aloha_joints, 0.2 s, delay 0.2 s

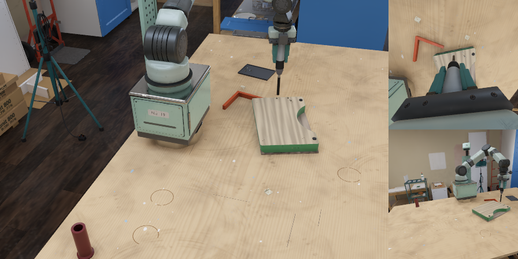R joints -91 56 -69 110 61 62 67, 322 289 974, 0 0 -100, 95 31 0, 32. Camera 557 -1236 1749, -30 76 -58, 94 34 -5
[-1.595, 0.971, -1.200, 1.923, 1.065, 1.080, 1.172, 0.34]

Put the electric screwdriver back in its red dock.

[-1.596, 0.970, -1.202, 1.922, 1.063, 1.081, 1.173, 0.00]
